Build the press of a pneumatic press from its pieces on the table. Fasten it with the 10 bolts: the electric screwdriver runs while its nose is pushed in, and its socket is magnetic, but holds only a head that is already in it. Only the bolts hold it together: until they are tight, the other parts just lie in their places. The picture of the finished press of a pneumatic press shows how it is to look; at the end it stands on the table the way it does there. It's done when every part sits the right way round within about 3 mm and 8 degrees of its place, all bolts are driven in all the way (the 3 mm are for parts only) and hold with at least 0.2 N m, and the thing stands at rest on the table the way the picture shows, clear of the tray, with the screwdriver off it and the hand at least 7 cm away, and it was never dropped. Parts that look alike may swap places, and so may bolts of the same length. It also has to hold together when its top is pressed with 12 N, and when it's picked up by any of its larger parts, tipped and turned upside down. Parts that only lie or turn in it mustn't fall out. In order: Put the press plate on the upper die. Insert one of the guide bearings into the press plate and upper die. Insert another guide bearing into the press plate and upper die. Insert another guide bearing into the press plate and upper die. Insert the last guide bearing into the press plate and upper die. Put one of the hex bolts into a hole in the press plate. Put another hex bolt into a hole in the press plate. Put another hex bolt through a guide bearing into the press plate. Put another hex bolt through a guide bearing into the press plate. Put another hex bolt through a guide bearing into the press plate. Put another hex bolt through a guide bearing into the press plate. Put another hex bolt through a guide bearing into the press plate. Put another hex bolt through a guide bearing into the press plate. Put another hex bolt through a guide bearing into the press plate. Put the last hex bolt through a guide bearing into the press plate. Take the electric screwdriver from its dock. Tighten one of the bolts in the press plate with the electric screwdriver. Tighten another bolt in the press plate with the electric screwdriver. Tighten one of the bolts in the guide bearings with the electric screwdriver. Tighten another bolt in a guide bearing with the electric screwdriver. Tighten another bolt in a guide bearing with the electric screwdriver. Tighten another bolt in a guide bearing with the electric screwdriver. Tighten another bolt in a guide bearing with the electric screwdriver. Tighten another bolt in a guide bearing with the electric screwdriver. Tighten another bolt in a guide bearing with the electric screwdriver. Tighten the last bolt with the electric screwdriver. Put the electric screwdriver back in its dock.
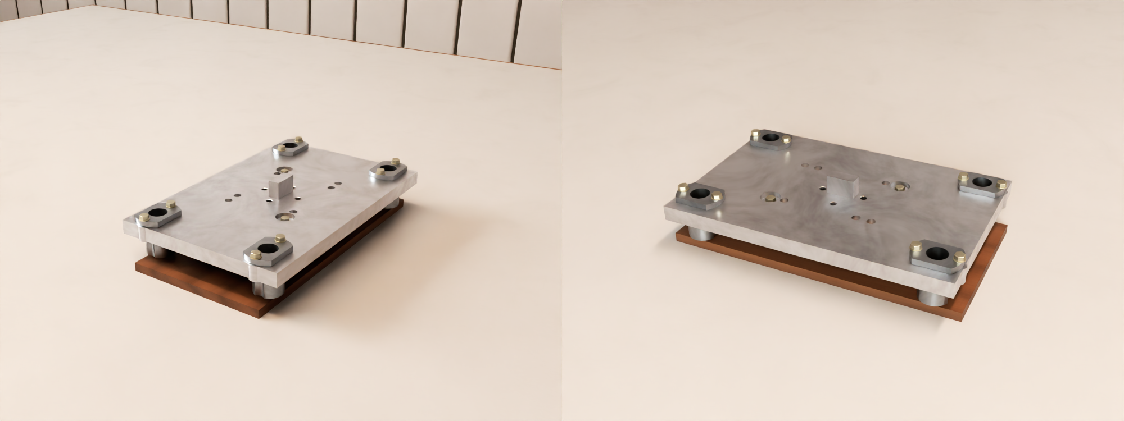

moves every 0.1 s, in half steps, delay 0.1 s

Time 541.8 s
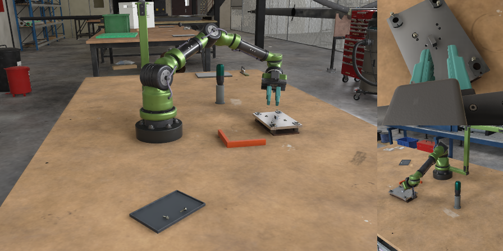C518 R578590579480562424402493520022e519525605

R448488413512538508500
R450490417513540506500
R452494416513540506500
R454498417512540504500
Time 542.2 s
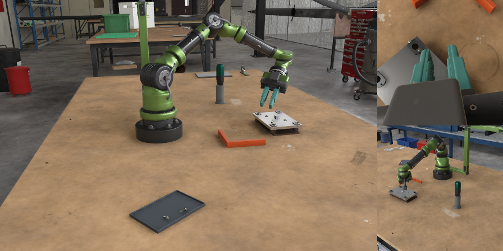C518 R567587560457567440412484545022e522516596

R455500419513540501500
R456498421514542499500
R455496425514542499500
R456496427512542497500
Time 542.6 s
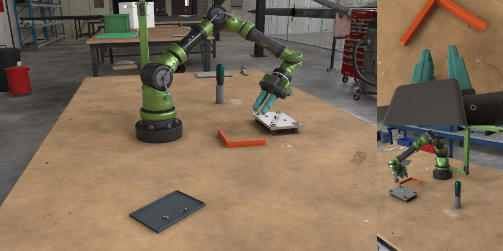C518 R557587542440572464431477568022e526510584

R458494426511542496500
R458494426510542494500
R456496427510542492500
R456498427507542491500
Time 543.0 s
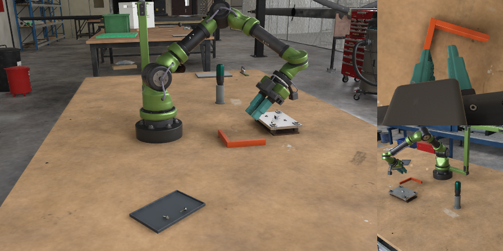C518 R548585526435576491455472585022e528507571

R457498424505542490500
R458500422505542490500
R456502421502542488500
R454504421500540489500
